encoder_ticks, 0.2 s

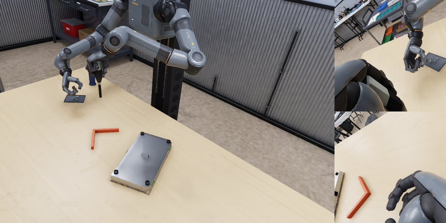R joints 20 23 -29 80 84 -61 30, 516 -4 123, -51 80 -32, 82 34 -47, 3, tips 17 32 107, 25 60 109, 6 43 74, -13 40 66. L joints 10 57 -16 133 63 -71 -1, 477 177 298, -1 -1 -100, -64 76 0, 25, tips 17 -28 123, 26 -70 124, 6 -69 125, -14 -43 57. Torso joints 773. Base. Camera 923 1168 848, -55 -60 -57, -77 63 9
2280,2307,1722,2959,2998,1354,2385,3,17,32,107,25,60,109,6,43,74,-13,40,66,2163,2699,1862,3562,2769,1241,2041,25,17,-28,123,26,-70,124,6,-69,125,-14,-43,57,773,0,0,2048

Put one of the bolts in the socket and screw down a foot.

2260,2349,1690,3029,2900,1387,2423,3,17,32,107,25,60,109,6,43,75,-13,40,66,2079,2751,1968,3538,2921,1254,1851,10,21,-62,109,24,-49,118,6,-52,118,-13,-43,57,773,0,0,2048
